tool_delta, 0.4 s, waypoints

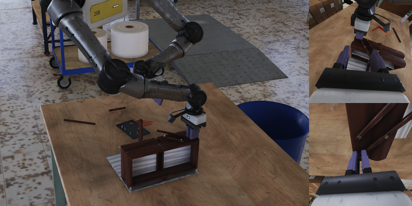R 174 995 1638, 1 100 0, -58 0 82, 10. L 67 900 1765, 60 36 -71, -76 0 -65, 54. Base. Camera 1174, 1 46 89, 100 -2 0

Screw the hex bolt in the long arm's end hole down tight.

R499499499500500389501 L500500500 B500500500
